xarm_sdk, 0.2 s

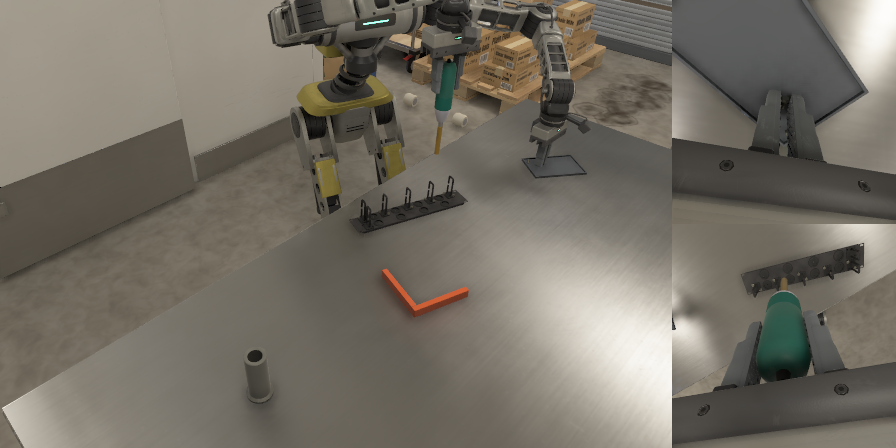R 499 -33 1105, 0 1 -100, 1 -100 -1, 36. L 427 374 776, 0 -1 -100, 34 -94 1, 8. Base. Camera 1400 -678 1590, -72 32 -62, 40 92 0
right.set_servo_cartesian([499.2, -32.8, 1104.7, -179.7, -0.2, 0.3])
right.set_gripper_position(277)
left.set_servo_cartesian([426.7, 373.8, 775.6, 179.7, 0.1, 19.7])
left.set_gripper_position(64)
base.move(0.0, 0.0, 0.0)

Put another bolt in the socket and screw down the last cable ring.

right.set_servo_cartesian([498.9, -32.7, 1106.0, -179.7, -0.3, 0.3])
right.set_gripper_position(201)
left.set_servo_cartesian([422.8, 372.2, 776.6, 179.7, 0.1, 19.8])
left.set_gripper_position(71)
base.move(-0.1, 0.0, 0.0)
